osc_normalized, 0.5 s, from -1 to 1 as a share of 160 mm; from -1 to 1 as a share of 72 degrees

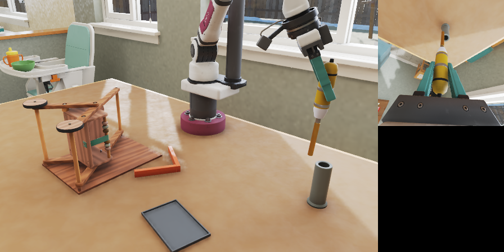R 186 511 1052, -25 38 -89, -84 -55 0, 31. Camera 865 758 1261, -66 -64 -40, -69 72 0

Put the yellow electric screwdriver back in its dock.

[-0.166, 0.079, -0.038, 0.028, 0.021, 0.082, 0.97]
